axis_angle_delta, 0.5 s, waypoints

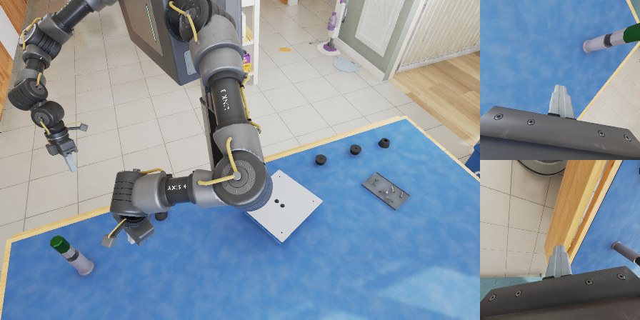R 504 -63 124, 13 29 -95, -28 93 24, 0. L 440 359 172, 25 -18 -95, 19 -95 23, 0. Base. Camera 410 848 929, -38 -53 -75, -80 60 -2

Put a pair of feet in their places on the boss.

right position: 0.2 1.9 0.0; rotation: -0.05 -0.04 1.00 2.0; gripper: 0.0
left position: -1.4 1.6 0.0; rotation: -0.01 -0.02 1.00 2.1; gripper: 0.0
base: -5.6 0.0 0.1
